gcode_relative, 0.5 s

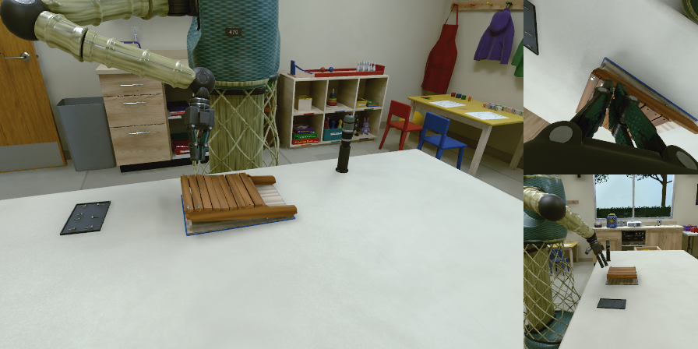R 541 -118 125, 44 -7 -90, -38 89 -25, 6. Base. Camera 1463 5 517, -89 8 -45, 8 100 2

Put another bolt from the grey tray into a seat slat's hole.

G91 G1 X-25.0 Y53.7 Z-33.6 A13.5 B-1.4 C-8.2 S0.4
